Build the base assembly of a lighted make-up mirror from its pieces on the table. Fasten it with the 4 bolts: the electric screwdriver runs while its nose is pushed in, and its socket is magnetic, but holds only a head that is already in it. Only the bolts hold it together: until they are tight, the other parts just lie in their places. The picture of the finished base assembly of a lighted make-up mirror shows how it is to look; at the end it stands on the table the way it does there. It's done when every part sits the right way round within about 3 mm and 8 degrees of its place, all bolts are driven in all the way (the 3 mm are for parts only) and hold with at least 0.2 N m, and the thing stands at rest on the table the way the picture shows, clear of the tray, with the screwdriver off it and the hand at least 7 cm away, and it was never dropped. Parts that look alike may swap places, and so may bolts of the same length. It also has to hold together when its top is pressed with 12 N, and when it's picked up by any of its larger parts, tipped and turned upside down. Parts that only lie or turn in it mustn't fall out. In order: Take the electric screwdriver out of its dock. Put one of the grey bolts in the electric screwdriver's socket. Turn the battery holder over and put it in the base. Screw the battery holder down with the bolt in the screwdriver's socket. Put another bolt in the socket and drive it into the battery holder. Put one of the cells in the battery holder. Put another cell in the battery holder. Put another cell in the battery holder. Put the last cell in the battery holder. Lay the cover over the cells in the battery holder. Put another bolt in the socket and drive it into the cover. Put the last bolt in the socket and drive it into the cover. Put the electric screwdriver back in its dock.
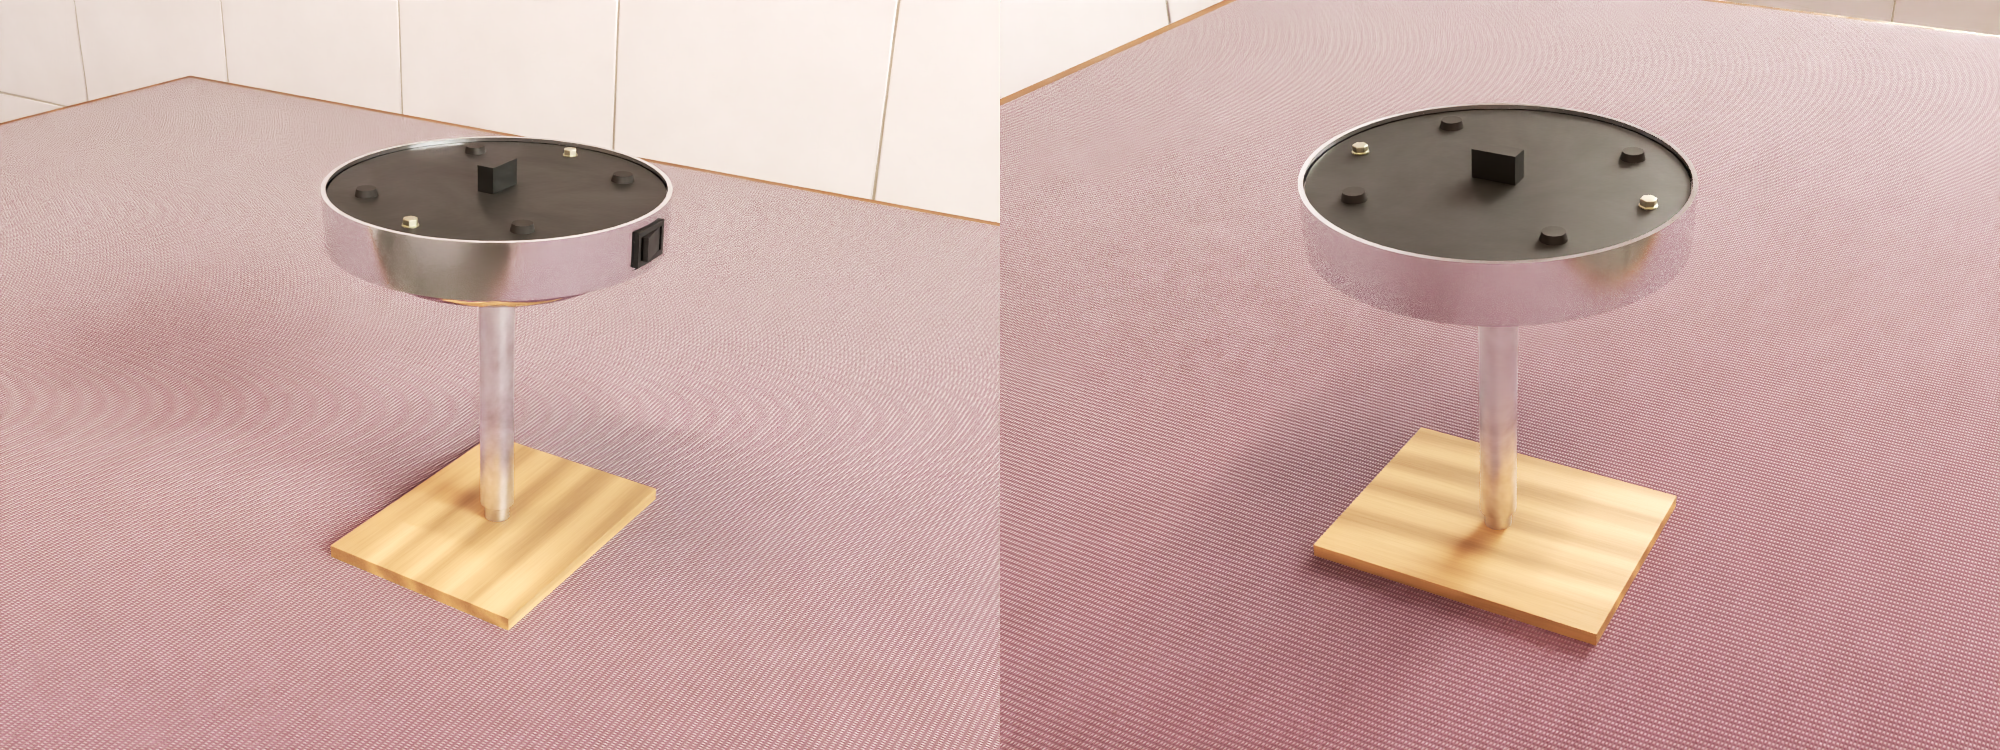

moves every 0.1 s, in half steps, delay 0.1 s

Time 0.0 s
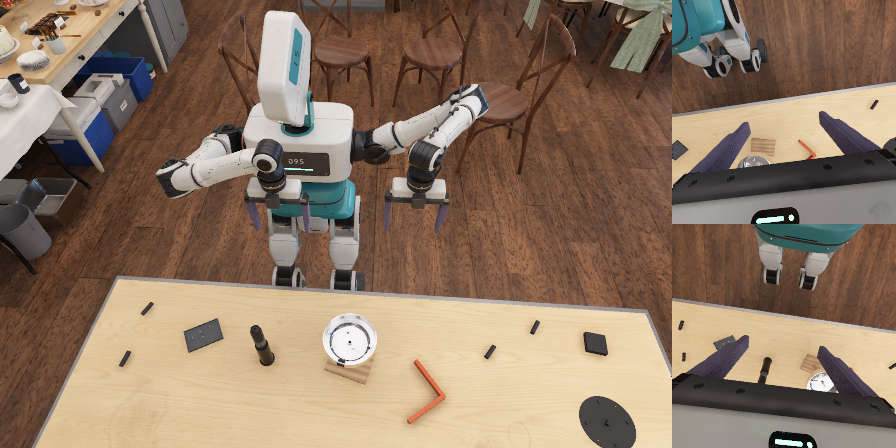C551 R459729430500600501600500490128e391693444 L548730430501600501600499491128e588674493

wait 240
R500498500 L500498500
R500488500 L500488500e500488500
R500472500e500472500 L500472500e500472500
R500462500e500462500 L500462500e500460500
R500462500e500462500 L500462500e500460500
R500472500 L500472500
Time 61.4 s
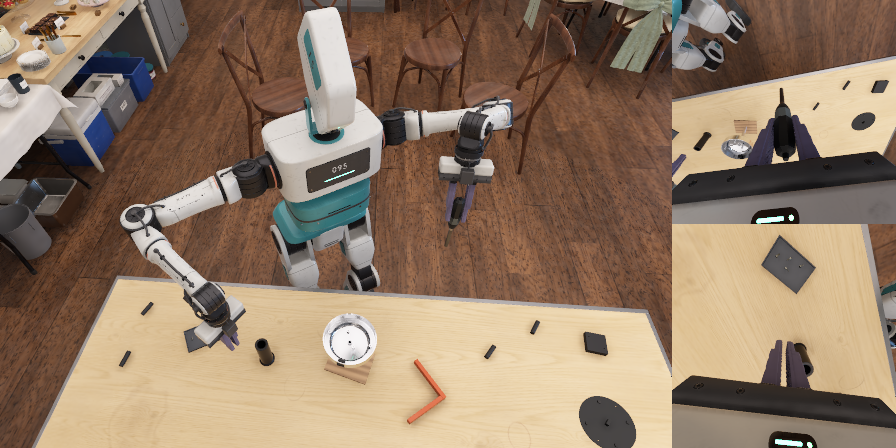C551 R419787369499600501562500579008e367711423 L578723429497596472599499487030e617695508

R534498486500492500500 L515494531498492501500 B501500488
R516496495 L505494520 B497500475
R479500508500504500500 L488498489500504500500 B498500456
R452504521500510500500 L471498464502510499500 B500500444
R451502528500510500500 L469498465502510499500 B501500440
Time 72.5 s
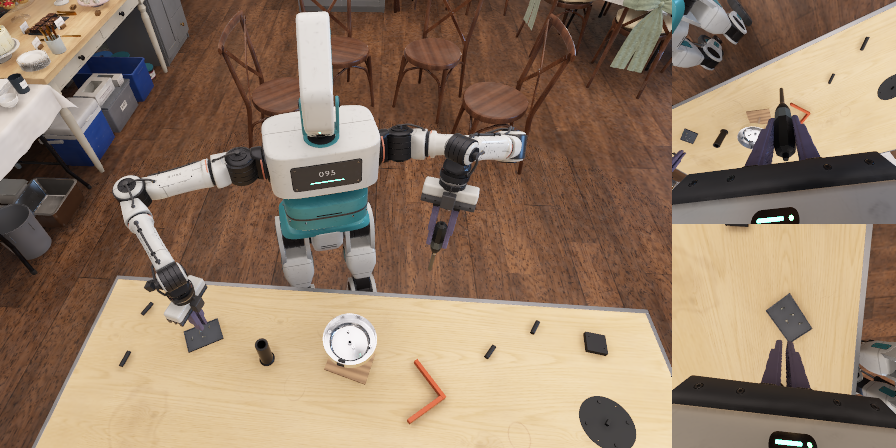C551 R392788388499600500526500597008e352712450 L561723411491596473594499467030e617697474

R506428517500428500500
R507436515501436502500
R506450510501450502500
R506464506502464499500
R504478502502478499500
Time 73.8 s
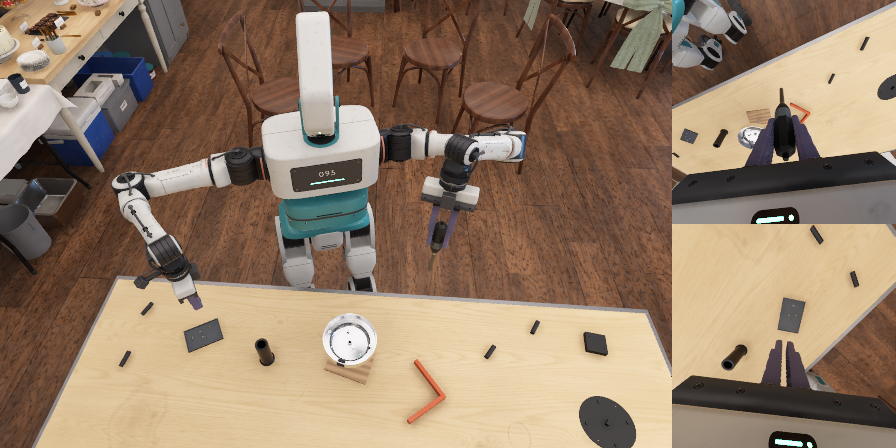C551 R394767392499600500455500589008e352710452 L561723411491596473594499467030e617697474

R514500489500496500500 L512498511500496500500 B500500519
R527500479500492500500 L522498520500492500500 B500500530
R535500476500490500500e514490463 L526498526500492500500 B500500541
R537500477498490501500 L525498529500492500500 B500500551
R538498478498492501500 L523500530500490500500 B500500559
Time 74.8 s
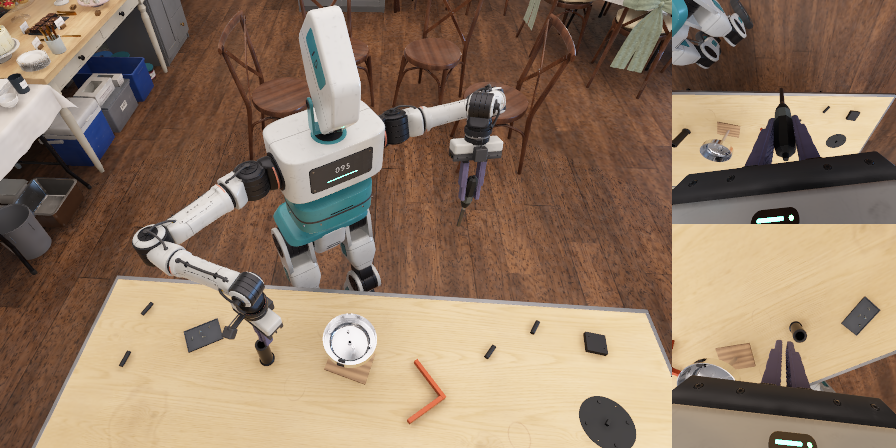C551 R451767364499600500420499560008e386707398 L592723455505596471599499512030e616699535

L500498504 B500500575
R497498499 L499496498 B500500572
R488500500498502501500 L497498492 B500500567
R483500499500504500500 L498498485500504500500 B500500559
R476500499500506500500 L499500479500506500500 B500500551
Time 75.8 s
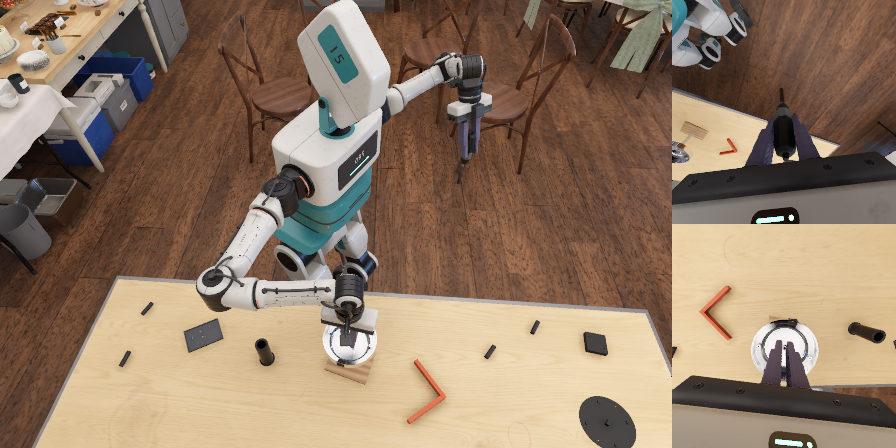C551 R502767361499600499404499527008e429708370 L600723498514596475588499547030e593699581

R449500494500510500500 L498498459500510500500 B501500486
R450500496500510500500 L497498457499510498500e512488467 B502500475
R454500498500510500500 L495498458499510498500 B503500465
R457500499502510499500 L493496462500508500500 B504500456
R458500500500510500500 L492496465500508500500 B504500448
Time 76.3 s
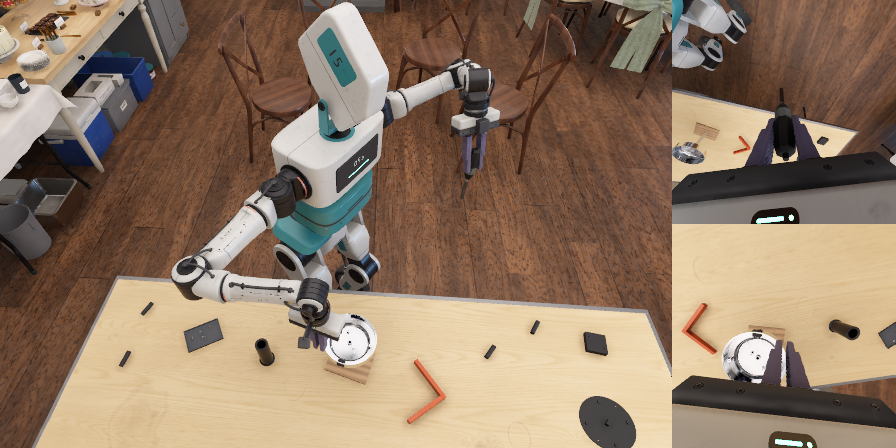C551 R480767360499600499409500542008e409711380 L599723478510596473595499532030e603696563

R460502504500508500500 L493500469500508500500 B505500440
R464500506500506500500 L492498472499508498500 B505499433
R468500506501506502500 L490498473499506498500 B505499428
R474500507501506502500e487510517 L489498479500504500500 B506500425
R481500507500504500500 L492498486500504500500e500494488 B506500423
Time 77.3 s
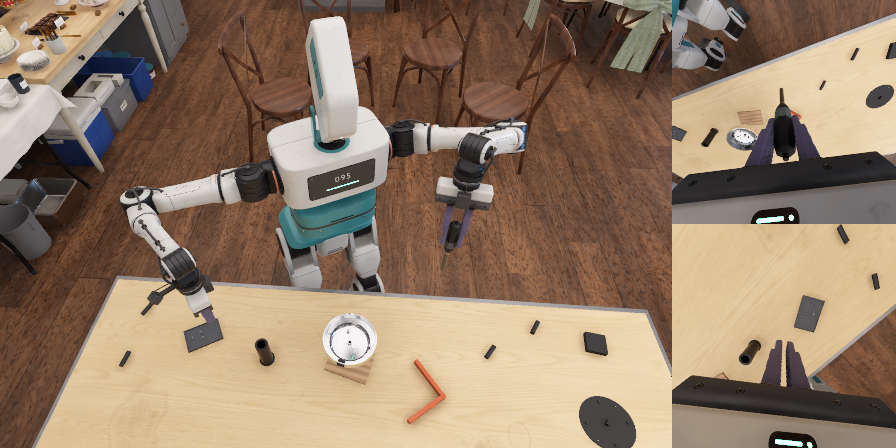C551 R402767384499600499452500588008e359713443 L568723408493596472596499470030e619695478

R514500489501496502500 L514498510500498500500e508496516 B505500439
R517500485501496502500 L516498514500496500500 B504500446
R519500481500494500500 L517500516500494500500 B504500454
R521500477500494500500 L522500517500492500500 B503500463
R524500474500492500500 L526498519500492500500 B502500474
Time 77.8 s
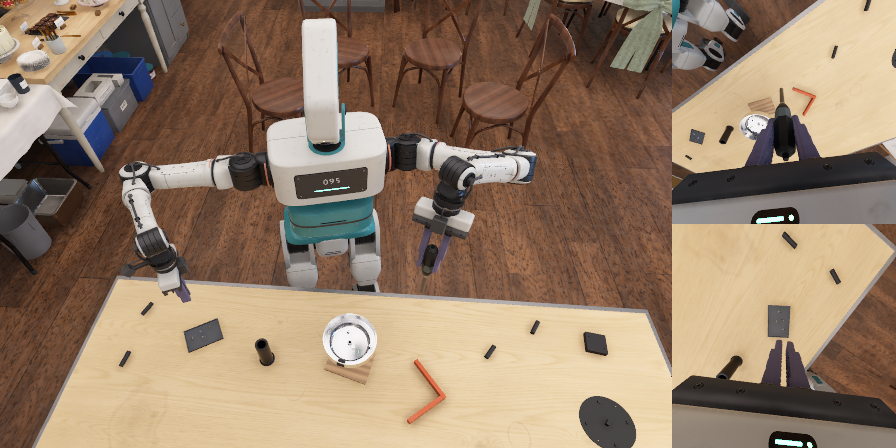C551 R384767399499600500469500595008e352711465 L552723392487596474588499453030e616695450

R527500471500492500500 L529498520500492500500 B501500484
R529500468500490500500 L530498521500492500500
R528500469500492500500 L529498520500492500500
R523500476500494500500 L524498516500492500500
R513498487 L514498510
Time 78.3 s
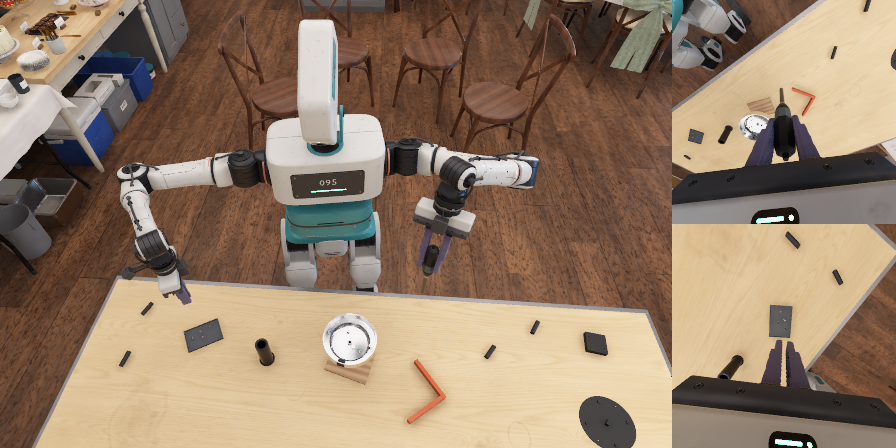C551 R386767396499600500467499594008e352710460 L554723393488596474589499455030e618696449

hold
R502500499500498500500 L501498502
hold
hold
hold
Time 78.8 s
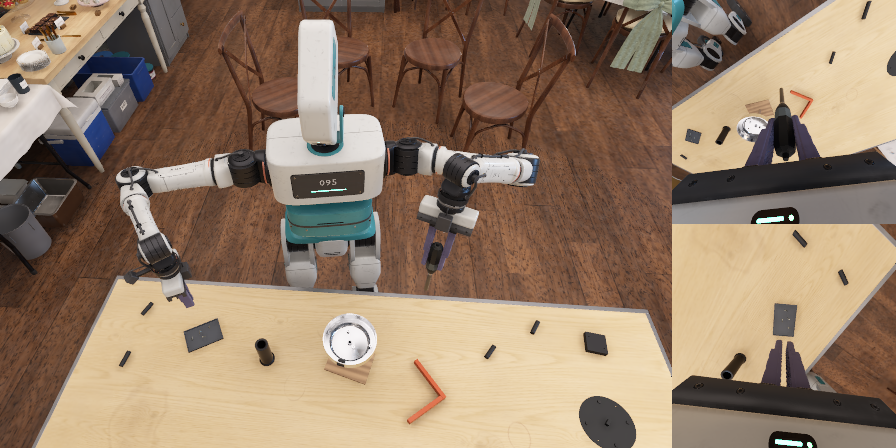C551 R388767394499600500465499594008e352710458 L556723395489596474590499456030e619697451

L500498500
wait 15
R500512500
R502532499
R503554498
R503570498
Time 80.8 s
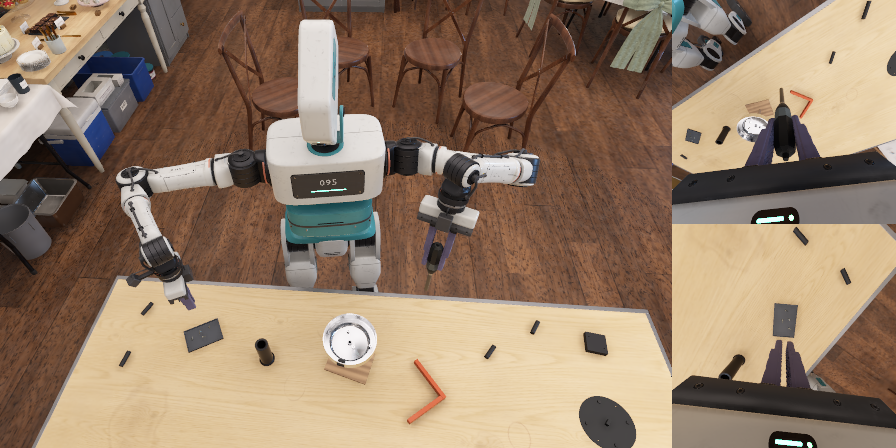C551 R388772394499600501465499594008e352710458 L556723395489596474590499456030e619697451

R502582499
R500588500
R500588500498498501500
R501586497
R501578497
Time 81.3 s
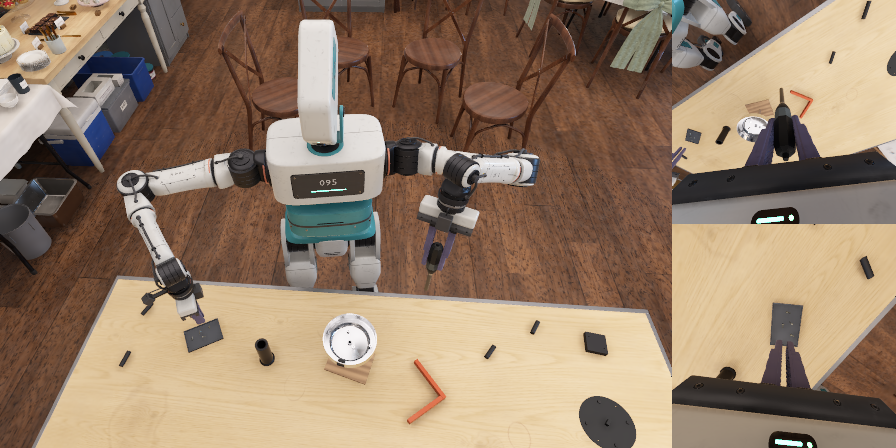C551 R389795393498600501464499593008e353713456 L556723395489596474590499456030e619697451

R501568497
R501552497497500499500
R501536497
R502520499
R500508500
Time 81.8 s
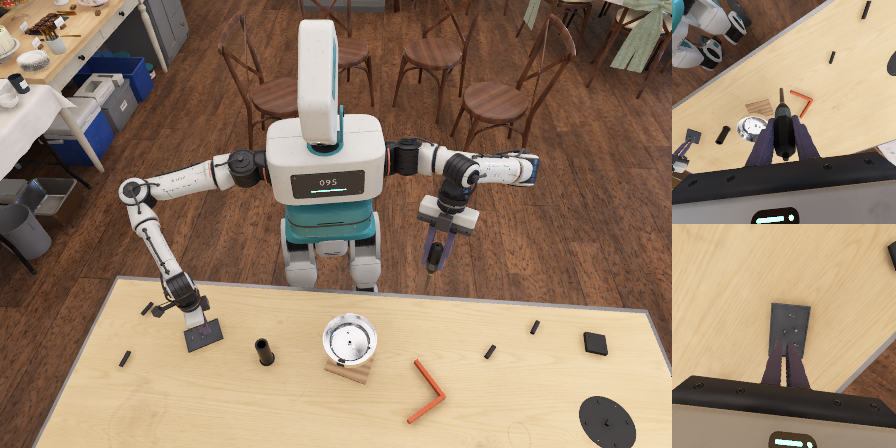C551 R389810393498600500464500593008e354716453 L556723395489596474590499456030e619697451

hold
hold
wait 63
R500502500
R496512498500498500500
R493526497500496500500
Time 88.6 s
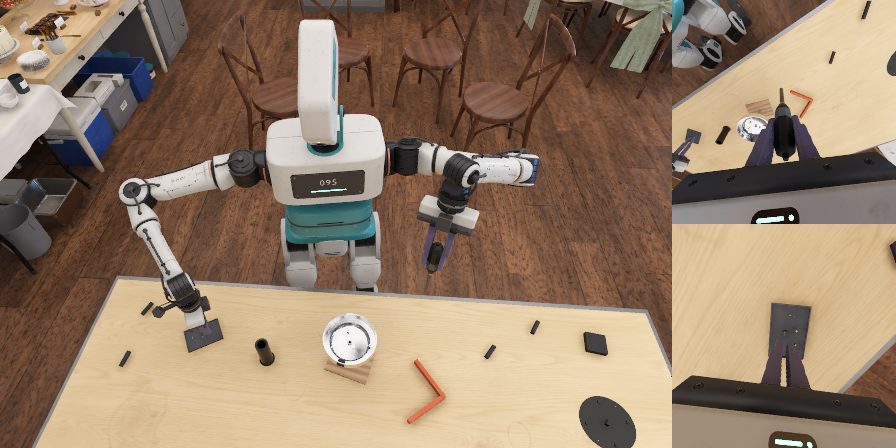C551 R389810393498600499464500593008e354716452 L556723395489596474590499456030e619697451

R492530498500496500500
R493524497500496500500
R496518498
R499514498
R499510498
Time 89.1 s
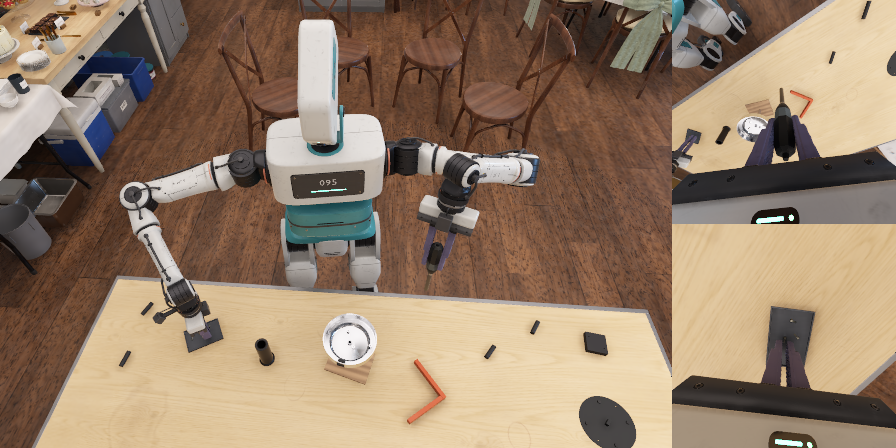C551 R387817392499600500461500592008e354718450 L556723395489596474590499456030e619697451

R499508498
R500506500
hold
R500504500
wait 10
R500504500500500500497
hold
hold
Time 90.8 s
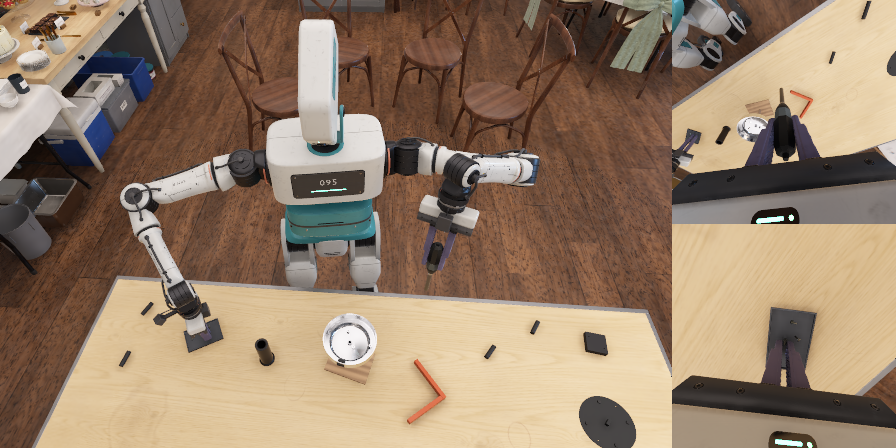C551 R387818392499600500461500592008e355718450 L556723395489596474590499456030e619697451

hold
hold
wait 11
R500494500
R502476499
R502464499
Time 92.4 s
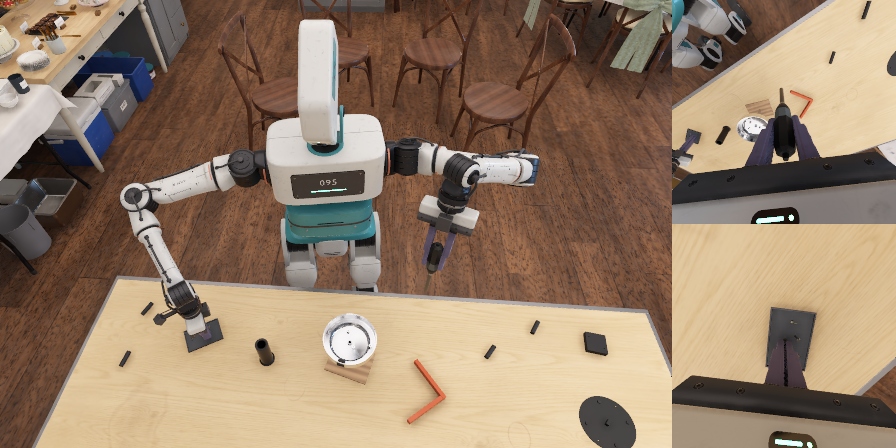C551 R387817392499600500461500592002e355718450 L556723394489596474590499456030e619697451

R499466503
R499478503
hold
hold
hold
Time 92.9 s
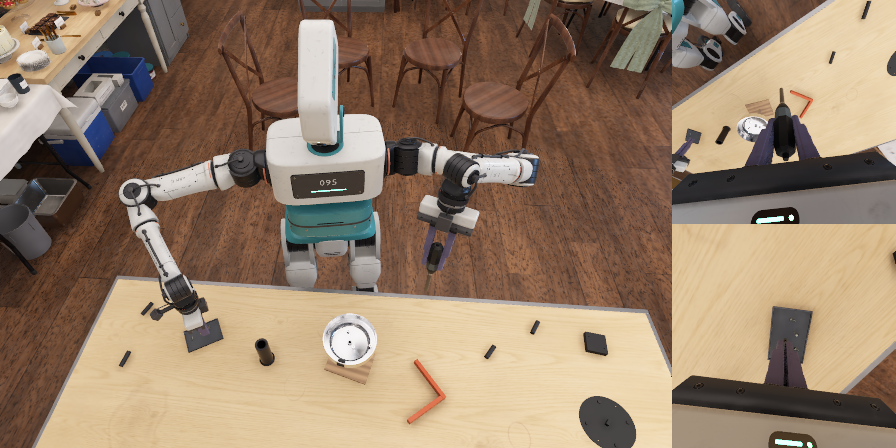C551 R387811392499600500461500592002e354717452 L556723394489596474590499456030e619697451

hold
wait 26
R508494502501510494500
R523486502503526489500
R540476503504546483500
R555470506509560476500
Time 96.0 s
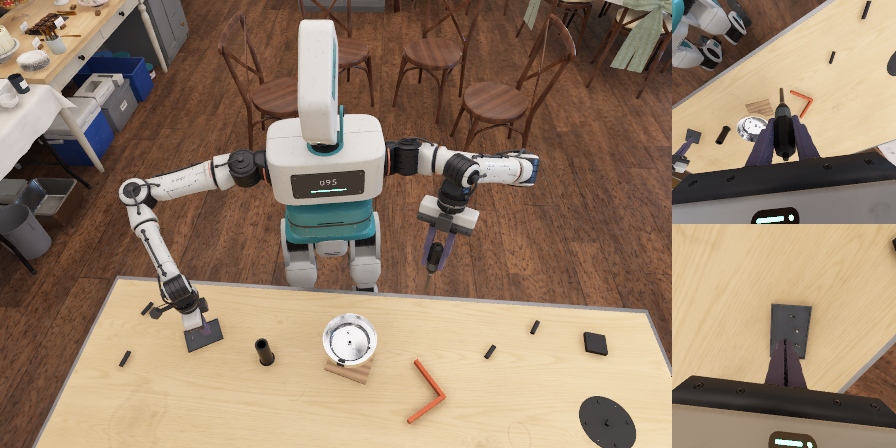C551 R390810392503600501470500595002e354716453 L556723394489596474590499456030e619697451

R563468506513568471500
R561466504515570472500
R562462501520570471500
R563460503524570471500
R564460505530568472500
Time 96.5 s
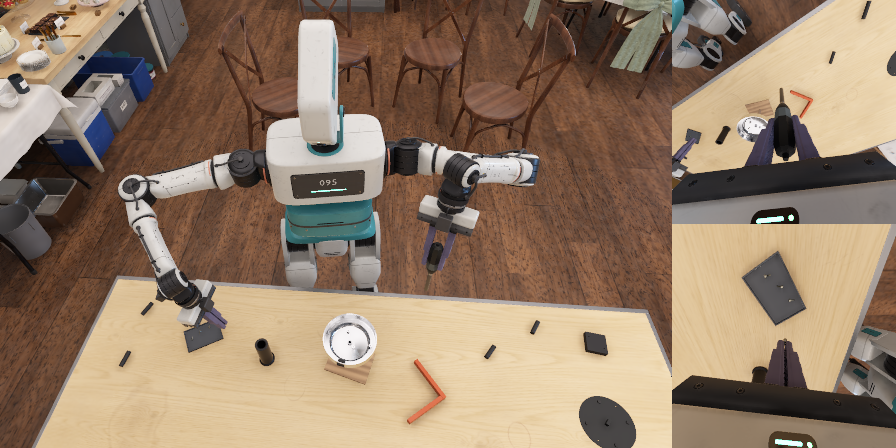C551 R407801393528596503531488594002e353715455 L556723395489596474590499456030e619697451

R563460506532564473500
R563460506535564473500
R563462506540562473500e500492500
R563460506544560473500
R563456506547558473500
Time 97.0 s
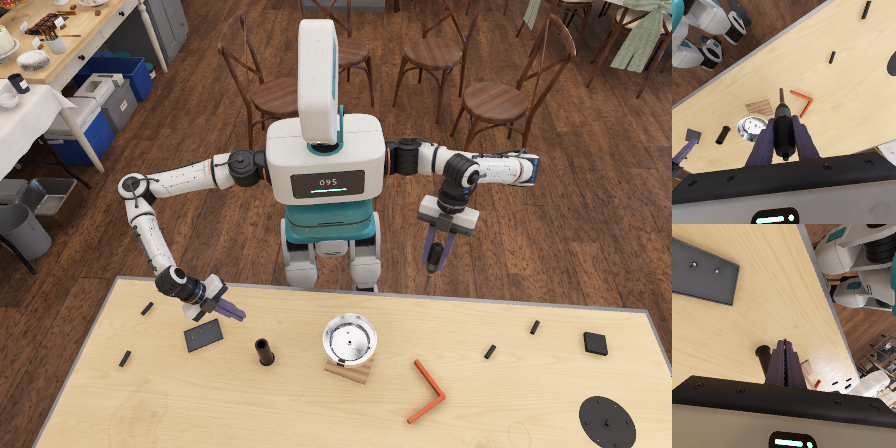C551 R424789395554584506571451550002e353714455 L556723394489596474590499456030e619696451

R561454507550554474500
R560452505551552473500
R559454508554550473500
R560454510557546474500
R558454511560542475500
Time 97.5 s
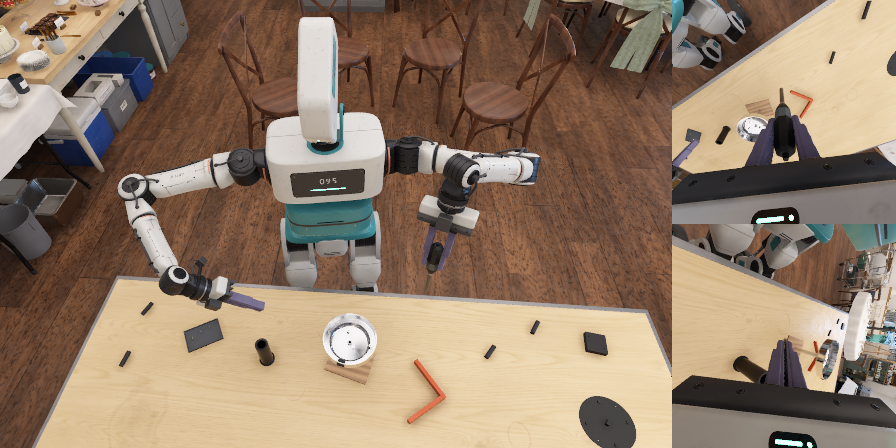C551 R442776396576564507564425482002e353714454 L556723394489596474590499456030e619696452

R556456507562538475500
R557458505564536474500
R560458502567532475500e506502480
R559456504569528474500 Le498506497
R554454504570524476500e506506480
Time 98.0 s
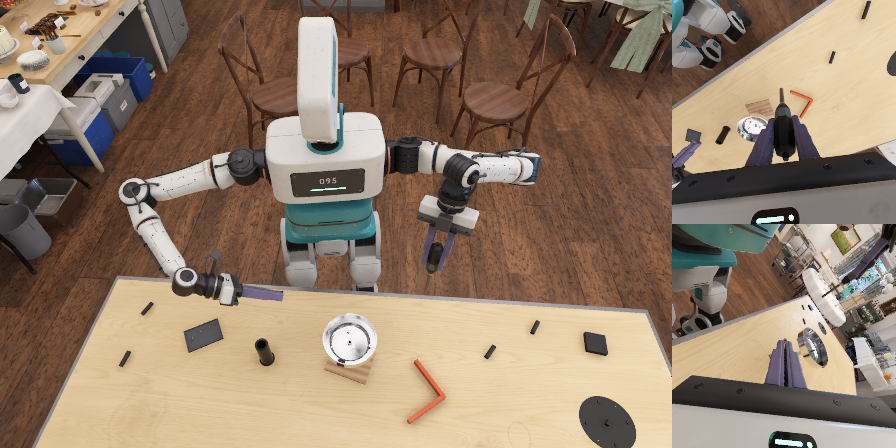C551 R458764397592539508531445423002e354716451 L556723394489596474590499456030e619696452

R546458506564520479500 Le498506497
R542464502552514482500e505526490
R534476502544510484500
R525480499532506487500
R516486499519504493500
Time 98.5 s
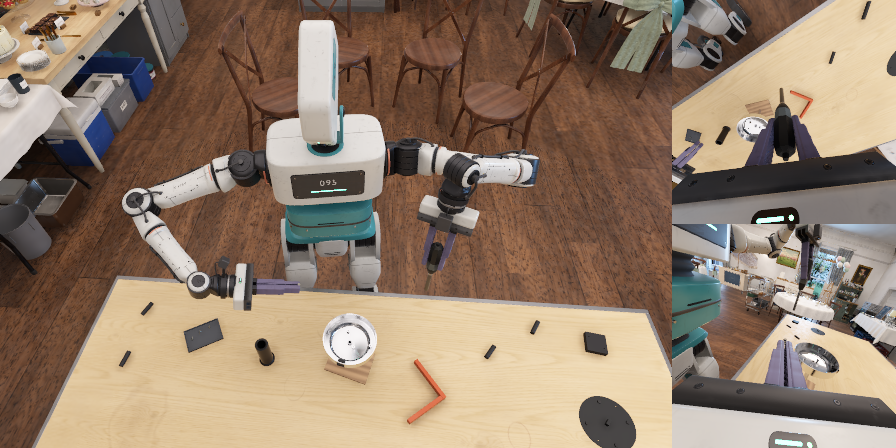C551 R470754397598517508509492401002e356722447 L556723394489596474590499456030e619697451

R507494500510502496500
hold
hold
hold
hold
hold
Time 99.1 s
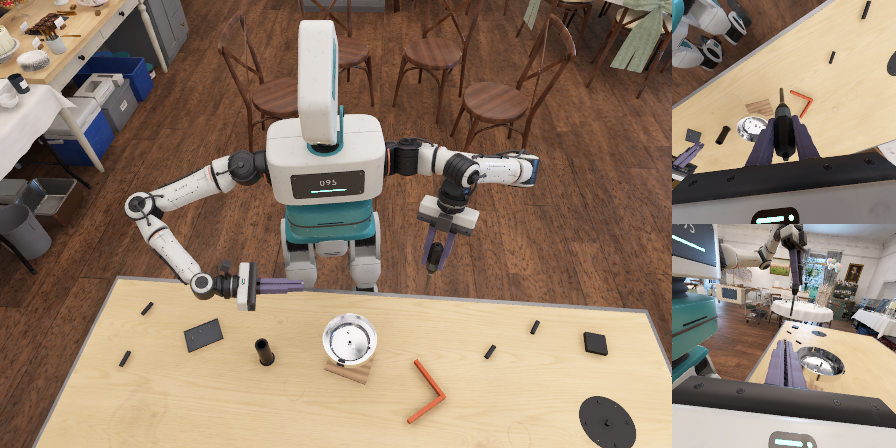C551 R472753397599512507507501400002e357725447 L556723395489596474590499456030e619697451

B500500502
R504500500498498501500 L505498504500498500500 B500500510
R513500499498496501500 L515498512500496500500 B500500520
R522500498500494500500 L521498518500494500500 B500500523
B500500515
R494500499500502500500 L495498496500502500500
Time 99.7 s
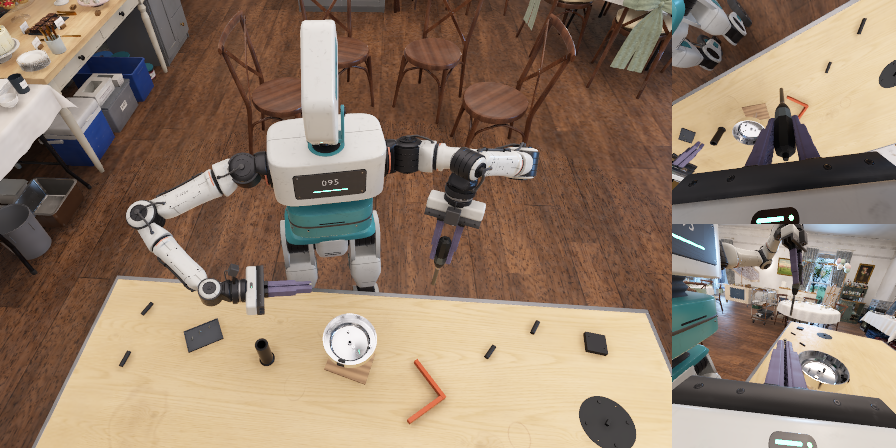C551 R479753396598513515515500401002e360726438 L563723400491596473593499463030e621698460

R479502501500506500500 L482498486500506500500
R480500503 L483498487
R489498502500502500500 L490498492500502500500
hold
R500500500
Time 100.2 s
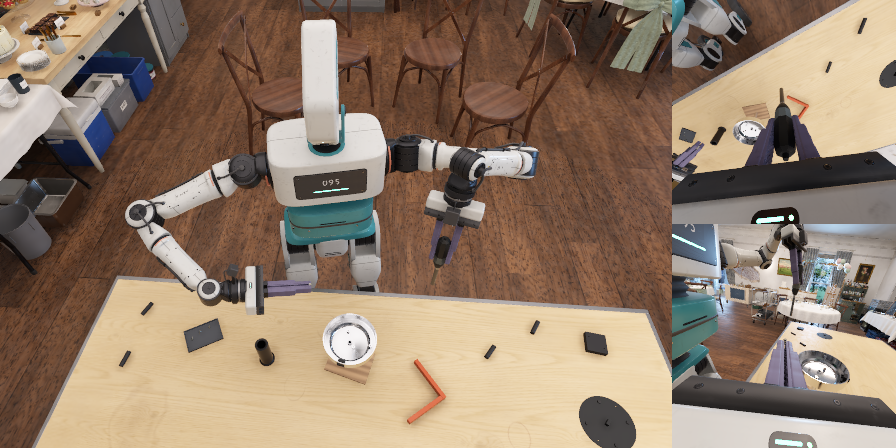C551 R477753396598513513513501401002e359725439 L561723399490596473592499462030e620697458

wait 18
R500502500
R501510502
R503518501
R504518500
R503514498e504516500
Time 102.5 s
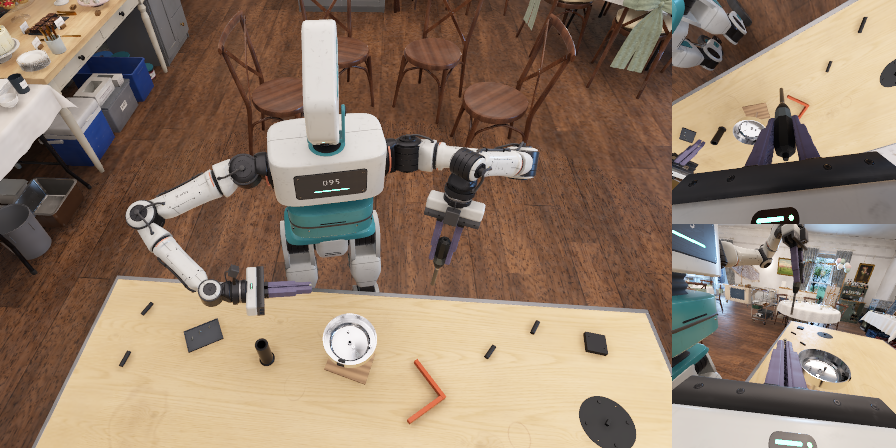C551 R478755396598513513513501401002e359726439 L561723399490596473592499462030e620697458

hold
hold
hold
hold
R498502501
hold
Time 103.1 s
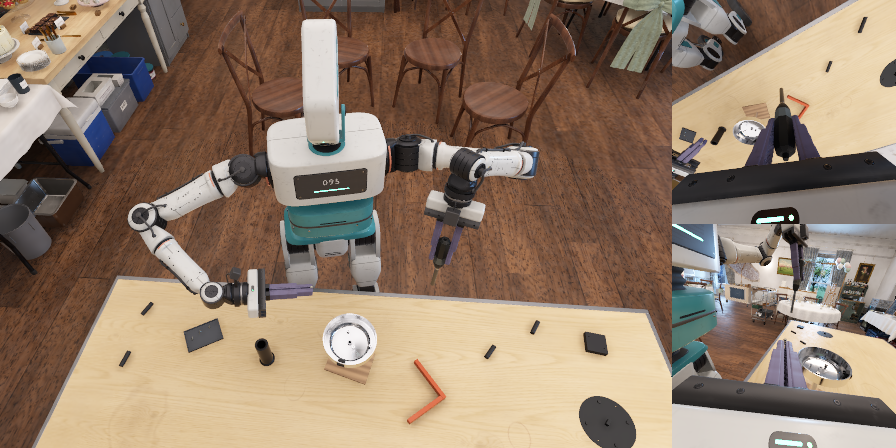C551 R478756396598513513513501401002e360728439 L561723399490596473592499462030e621697458

R500500500
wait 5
L491498501
L473498502
L452498502
L429498499
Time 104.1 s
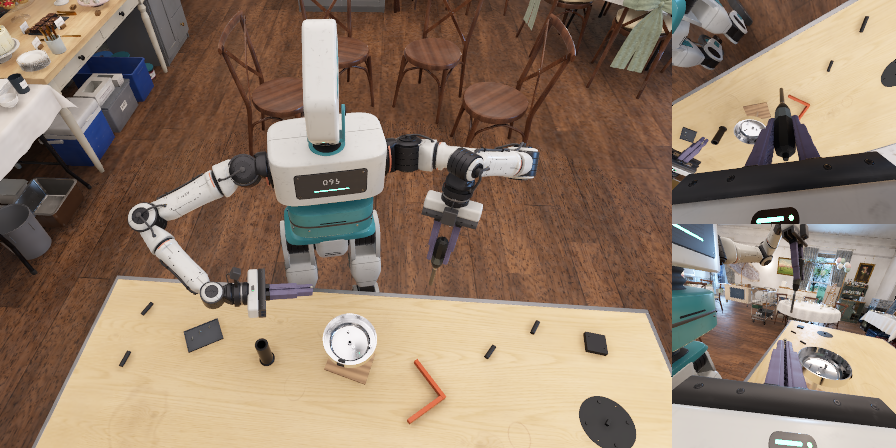C551 R478757396598513513513501401002e360728439 L559723399490596473592499462030e620697457

L415498499
L408496500
L406494500
L406492500e444464443
R506502501 L408492500
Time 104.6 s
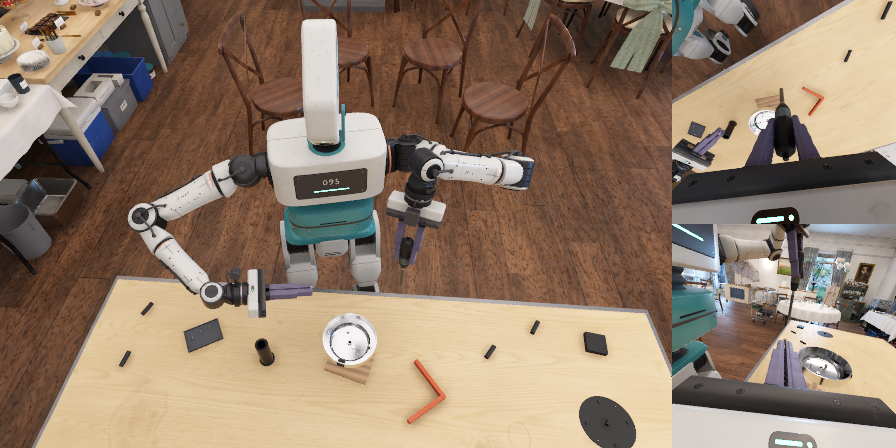C551 R478757396598513513513501401002e360728439 L536722399491596473592498462030e609690440

R521508503 L408492500
R539518506e517532485 L407494499
R556528507e526552481 L406498497
R562532509 L412502496
R556530507e530552484 L427500496
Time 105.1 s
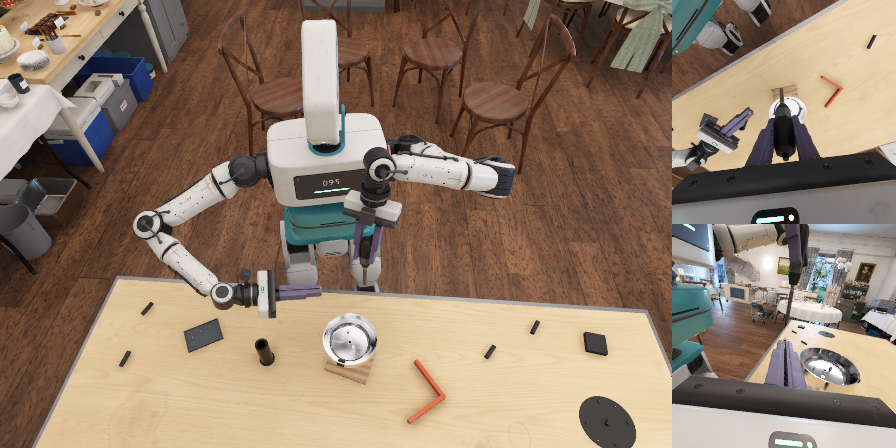C551 R486760397598513513513501401002e363735436 L511721398491596473592498462030e589681426

R544524506 L444498497
R531518504e518532496 L460496499
R518510503 L474494500
R508504502 L488496500
hold
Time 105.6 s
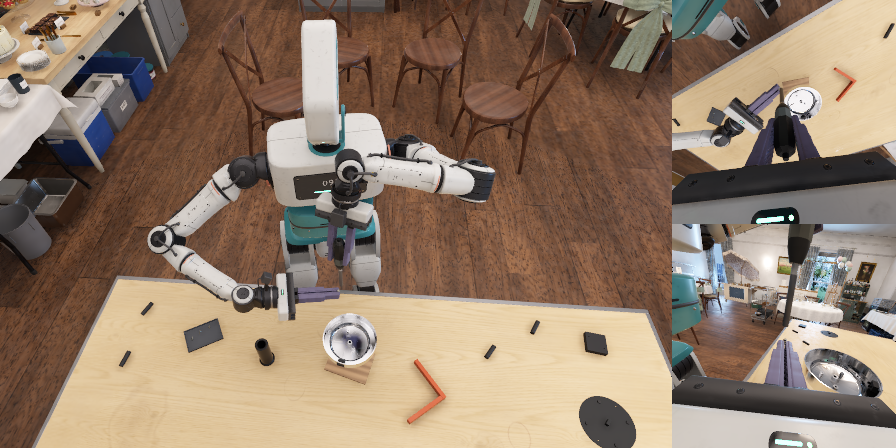C551 R497766399598513513513501401002e370745433 L496721398490596473592499462030e577678421

R500500500
hold
hold
hold
L500498500500498500500
hold
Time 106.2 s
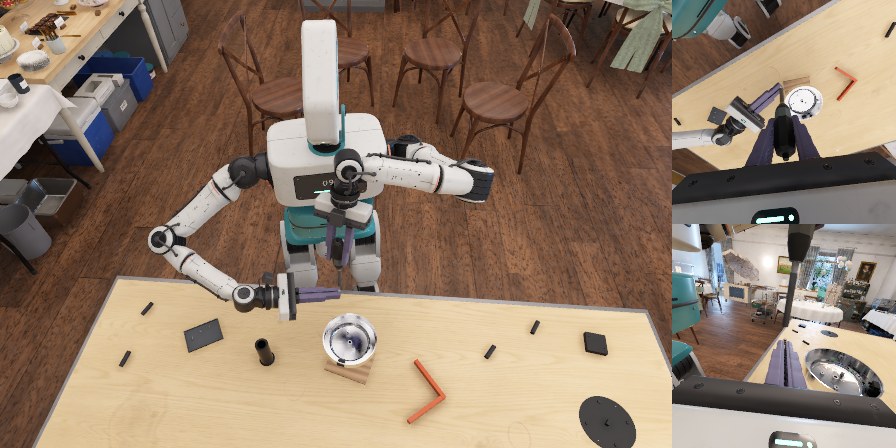C551 R497766399598513513513501401002e370745433 L496721398490596473592499462030e576678421

hold
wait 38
L500502500
L499514498
L500524496
L500522496
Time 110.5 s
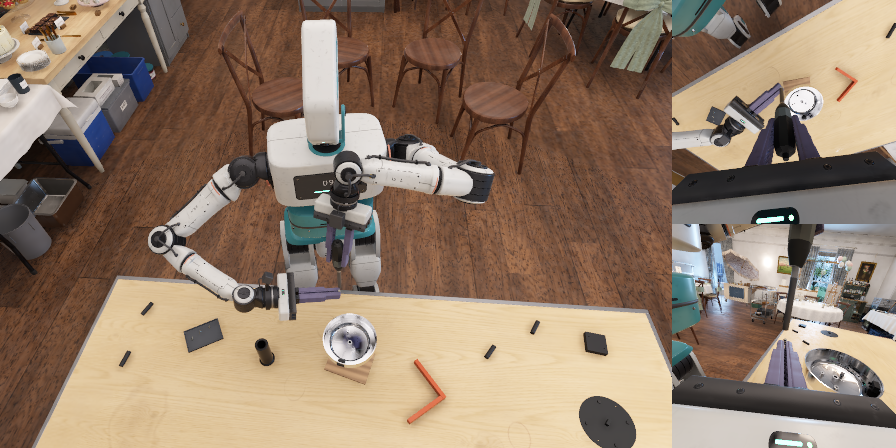C551 R497766399598513513513501401002e370745433 L496723398490596473593499462030e576678421

L501516497
L500508500
L500504500
R501500502501500497500 L500502500
R501500502501500494500e505520511 L500502500
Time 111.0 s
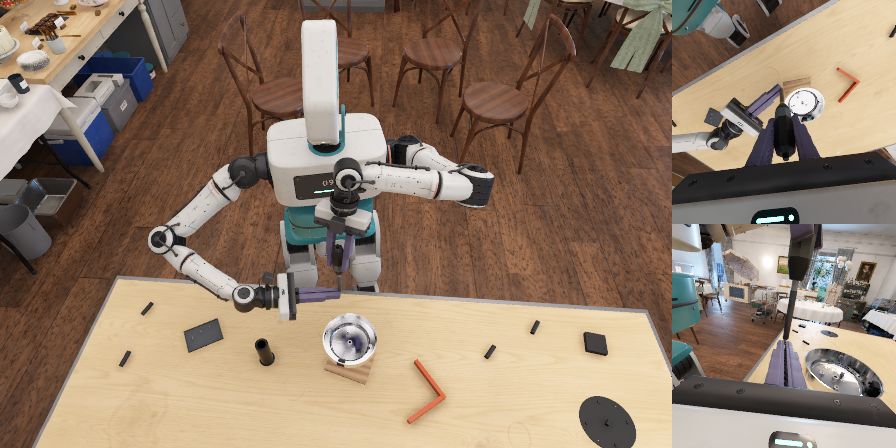C551 R497766399598513513513501401002e370745433 L496727397490596473593499462030e577680420

R501498502500500493500 L498502501
R501498502500500493500 L500504500
R501498502500500493500e507520512 L500504500
R501496502501500494500 L500506500
L500506500
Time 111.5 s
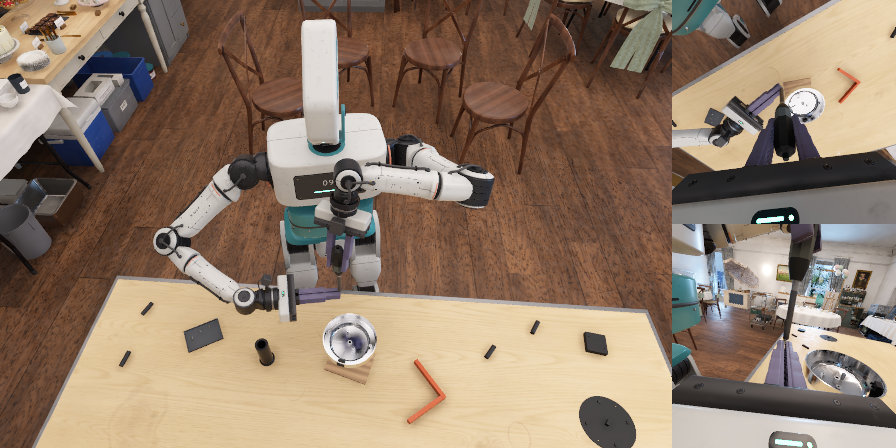C551 R497767399599507513513501401002e371750436 L496727397490596473593499462030e577681420

L500508500
L500510500
L498510501
L501510502
hold
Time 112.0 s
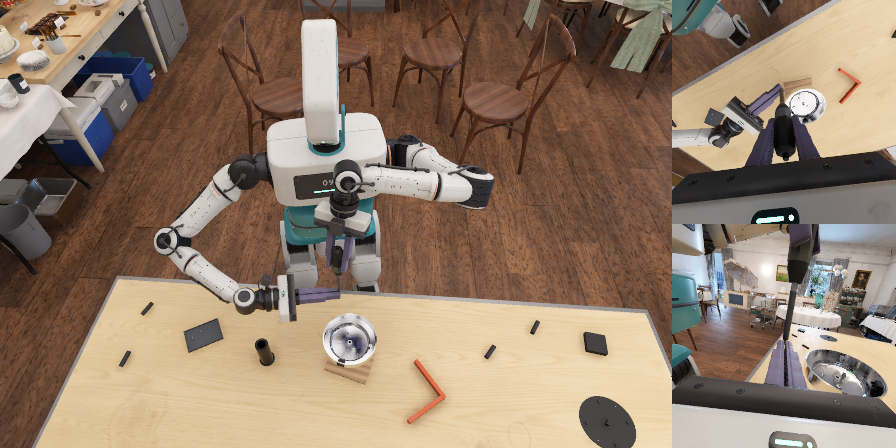C551 R497767399599507513513501401002e371750436 L495728397490596473593499463030e577681419

L502510499
R500494500499500494500
R503494501500500486500e513536518 L502510499
R503494501502500480500 L502508499
R503494501502500485500e516534518 L500504500
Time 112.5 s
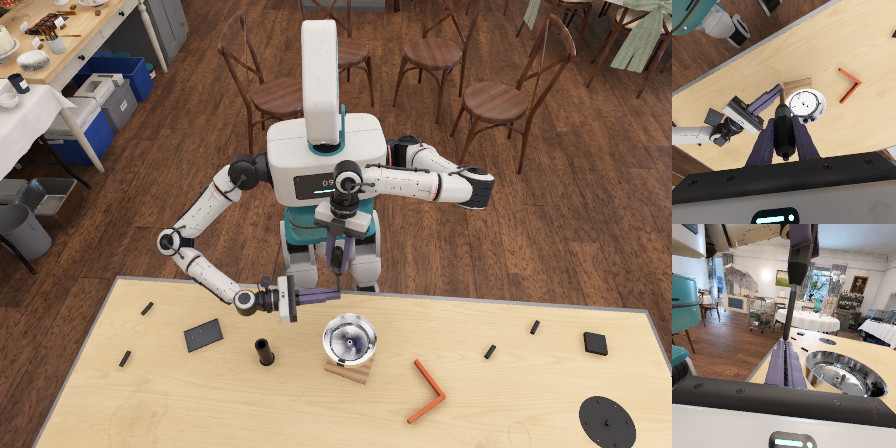C551 R498767399599502513513500401002e372753437 L496729397490596473593499462030e577681419

L500498500
L500496500
R500496500 L500496500
hold
hold
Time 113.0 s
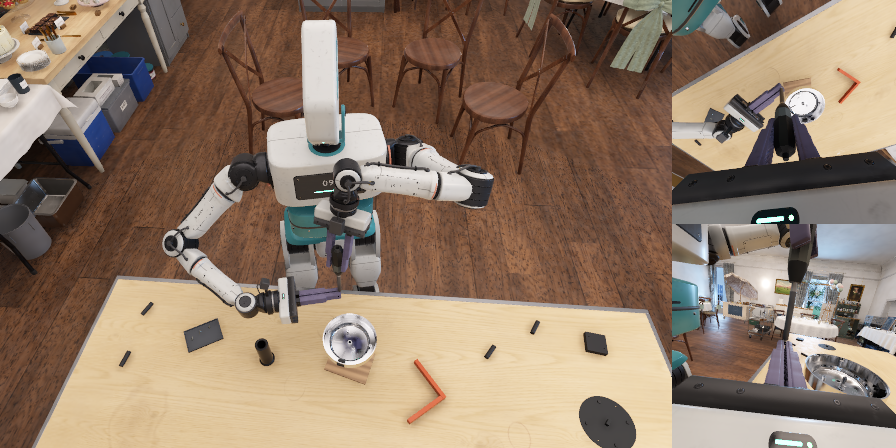C551 R498766399599497513513500401002e374757440 L496727397490596473593499462030e577681419

hold
hold
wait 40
L500500500
L500494500
L500490500
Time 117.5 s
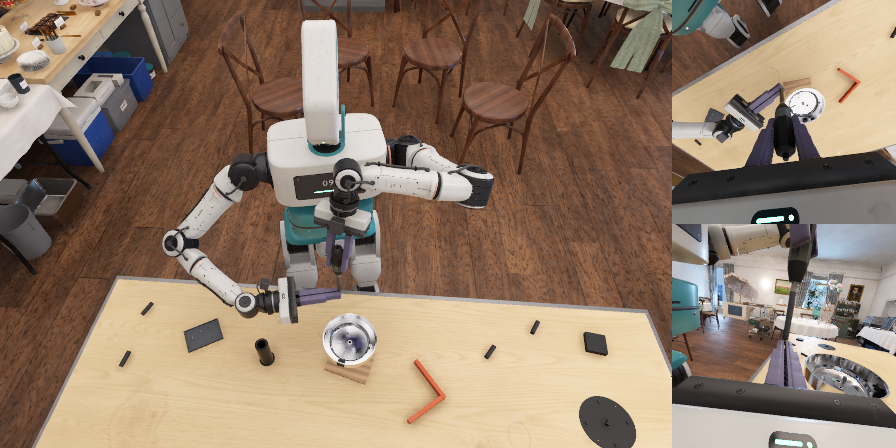C551 R498766399599497513513500401002e374757440 L496727397490596473593499462030e577681420

L501496502e502492503
L501502502
L501504502
R498502501501500502500 L500504500
R498500501499500506500 L500504500
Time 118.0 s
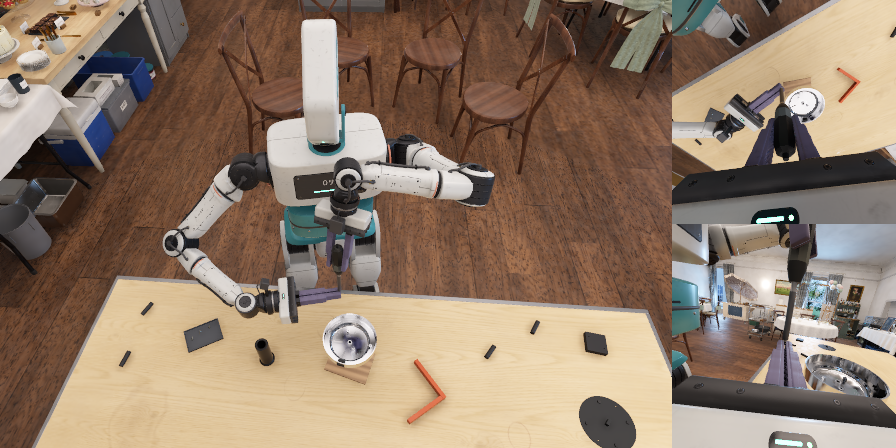C551 R498766399599497513513500401002e374757440 L496727397490596473593499462030e577680420

R498500501498500508500 L500504500
R500498500499500510500 L500504500
R498498501499498510500 L499506498
R497496499499498510500 L499506498
R498496501500500507500 L502508499
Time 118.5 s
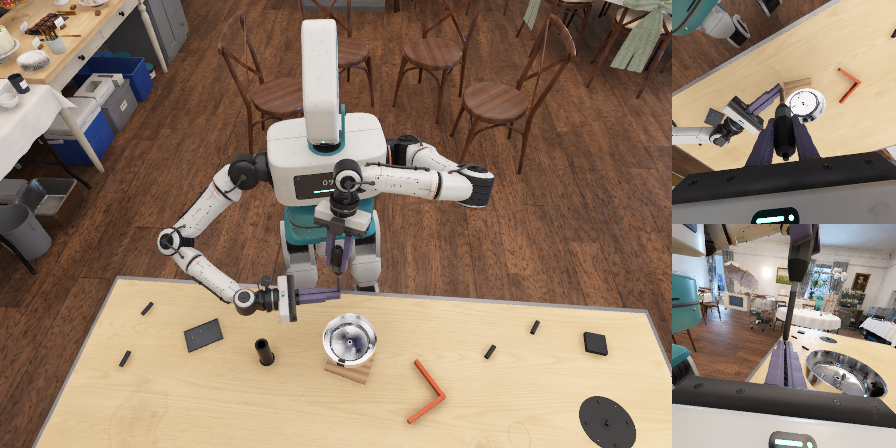C551 R497767399599506513513501401002e372753438 L495728397490596473593499462030e577680420

R498494501499500503500
L502508499
R500494500 L502510499
L502510499
L500510500
